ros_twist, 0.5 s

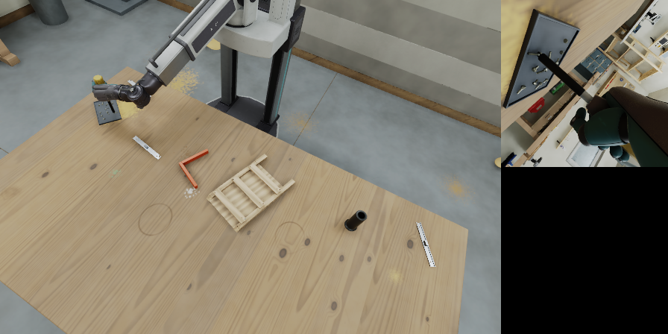R 614 -334 121, -46 -88 -9, 88 -45 -15, 0, tips 36 65 101, 19 32 74, 5 28 74, -8 26 68, -20 27 68. Base. Camera 1124 621 943, -50 -21 -84, -49 87 7

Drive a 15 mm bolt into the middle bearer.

twist: {linear: {x: 0.036, y: -0.021, z: 0.050}, angular: {x: 0.29, y: 0.29, z: 0.06}}
gripper: {position: 0.000}
thumb: {thumb_x: 0.000, thumb_y: 0.000, thumb_z: 0.000}
index: {index_x: -0.002, index_y: 0.000, index_z: -0.002}
middle: {middle_x: 0.000, middle_y: 0.000, middle_z: 0.000}
ring: {ring_x: 0.000, ring_y: 0.000, ring_z: 0.000}
little: {little_x: 0.000, little_y: 0.000, little_z: 0.000}
cmd_vel: {linear: {x: 0.000, y: 0.000}, angular: {z: 0.000}}
